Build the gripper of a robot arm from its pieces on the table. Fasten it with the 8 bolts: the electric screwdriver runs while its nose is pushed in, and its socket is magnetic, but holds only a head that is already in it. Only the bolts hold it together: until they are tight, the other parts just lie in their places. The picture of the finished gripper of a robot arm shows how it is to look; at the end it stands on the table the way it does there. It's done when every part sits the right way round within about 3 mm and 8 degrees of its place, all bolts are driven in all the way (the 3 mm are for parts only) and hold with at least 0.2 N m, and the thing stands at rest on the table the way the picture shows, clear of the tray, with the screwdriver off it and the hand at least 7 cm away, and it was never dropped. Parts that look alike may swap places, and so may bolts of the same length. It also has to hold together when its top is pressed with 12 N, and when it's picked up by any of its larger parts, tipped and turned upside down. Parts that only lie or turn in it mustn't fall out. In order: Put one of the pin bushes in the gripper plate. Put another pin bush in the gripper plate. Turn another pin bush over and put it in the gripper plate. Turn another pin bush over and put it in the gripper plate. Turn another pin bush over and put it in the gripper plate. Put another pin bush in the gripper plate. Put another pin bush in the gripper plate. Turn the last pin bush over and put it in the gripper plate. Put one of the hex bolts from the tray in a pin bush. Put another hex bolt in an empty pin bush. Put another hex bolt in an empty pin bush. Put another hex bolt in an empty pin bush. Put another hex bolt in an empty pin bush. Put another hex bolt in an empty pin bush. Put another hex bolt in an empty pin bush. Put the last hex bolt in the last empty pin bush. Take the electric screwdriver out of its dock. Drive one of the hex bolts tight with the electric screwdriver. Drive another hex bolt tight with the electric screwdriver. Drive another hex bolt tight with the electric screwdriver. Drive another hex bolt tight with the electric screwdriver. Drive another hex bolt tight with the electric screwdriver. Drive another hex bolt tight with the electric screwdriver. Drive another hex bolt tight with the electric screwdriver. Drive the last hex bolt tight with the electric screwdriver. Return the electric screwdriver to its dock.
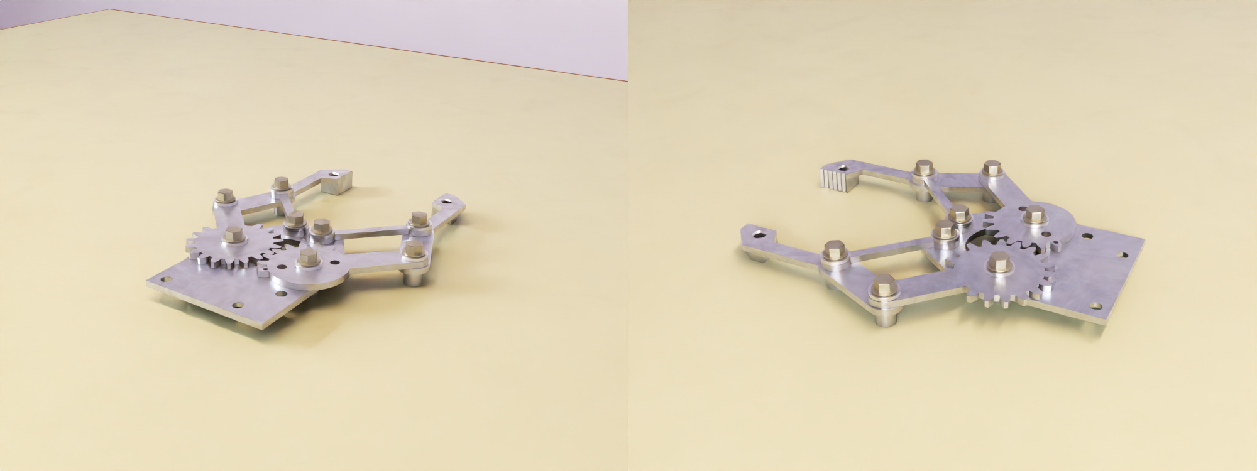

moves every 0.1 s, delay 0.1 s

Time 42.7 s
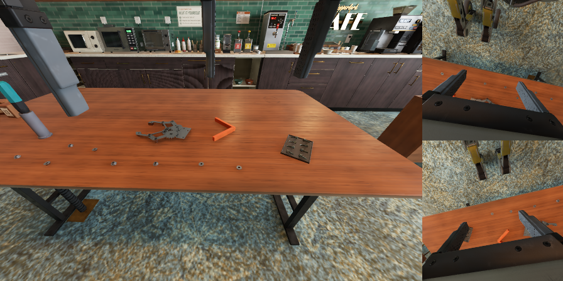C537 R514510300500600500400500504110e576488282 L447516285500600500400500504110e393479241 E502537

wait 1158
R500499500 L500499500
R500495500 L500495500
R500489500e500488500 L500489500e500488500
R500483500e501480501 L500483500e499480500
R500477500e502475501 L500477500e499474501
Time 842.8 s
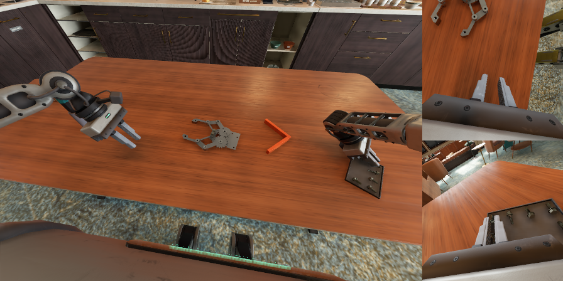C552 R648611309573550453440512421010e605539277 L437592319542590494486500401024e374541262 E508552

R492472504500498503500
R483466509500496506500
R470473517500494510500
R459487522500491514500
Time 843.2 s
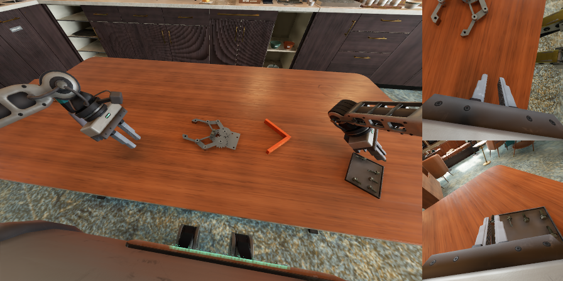C552 R641597313570557457444507417010e608530275 L437592319542590494486500401024e374541262 E508552

R453495527501490516500
R452498529501490516500
R452499530500489516500
R451501529500489516500
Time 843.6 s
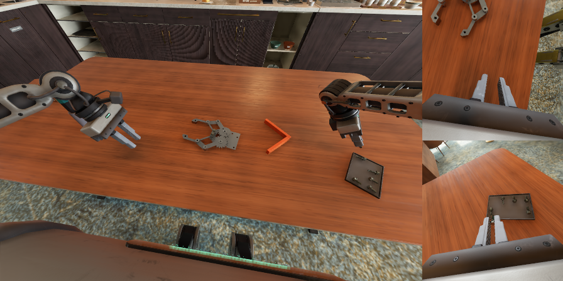C552 R622596324562571467456497410010e604527279 L437592319542590494486500401024e374541262 E508552

R450501527501489517500
R449502525501489517500e485497512
R448502523501489517500
R446502520501489517500
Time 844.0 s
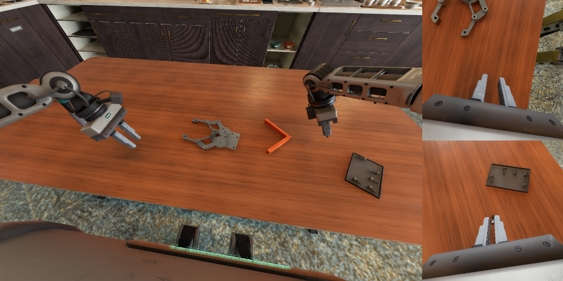C552 R600597336547585477474489404010e597527285 L437592319542590494486500401024e374541262 E508552

R446501517501489517500
R445499515501489517500
R445499513501489517500
R445499511501489516500
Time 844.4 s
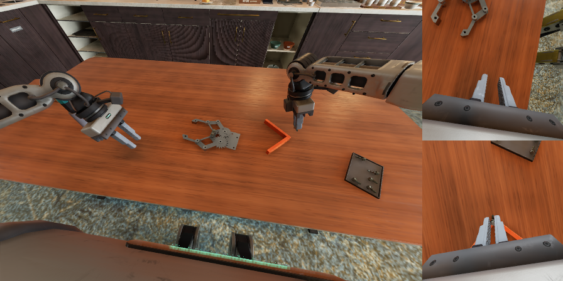C552 R576597343527595485493486401010e591528288 L437592319542590494486500401024e374541262 E508552

R445498508501489516500
R444497505501489517500
R443498503500489517500
R443498503500489516500
